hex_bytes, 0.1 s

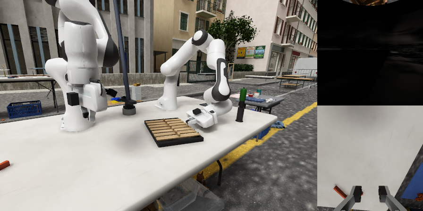R -232 164 487, 0 100 0, 74 0 -67, 30. L 179 309 833, -91 31 -28, 30 0 -96, 6. Camera 355, 0 25 97, 100 -2 0

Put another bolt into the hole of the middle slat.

800800800800800800A0C80F80180580281C7F7EDF
